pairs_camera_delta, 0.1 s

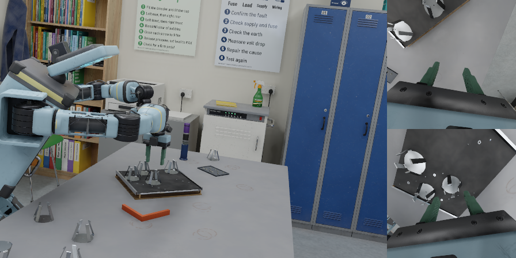R -169 140 1857, -11 97 20, 94 16 -29, 58. L -265 22 2123, -11 97 20, -94 -17 29, 58. Base. Camera 649, 11 -97 -20

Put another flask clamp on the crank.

R: position x=+0 y=+0 z=+0 | L: position x=+0 y=+0 z=+0 | base forward=+1 left=+5 turn_left=-0.9
